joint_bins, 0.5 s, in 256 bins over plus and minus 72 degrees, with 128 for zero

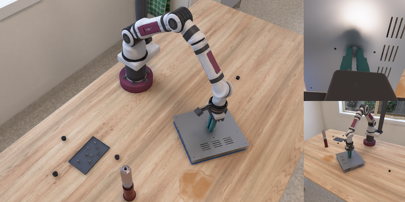R joints 6 46 88 -14 52 -75, 455 -52 56, 0 0 -100, 82 -58 0, 8. Camera 638 -694 986, -39 50 -77, 78 62 1

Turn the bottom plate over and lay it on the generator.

128 129 128 129 127 127 0
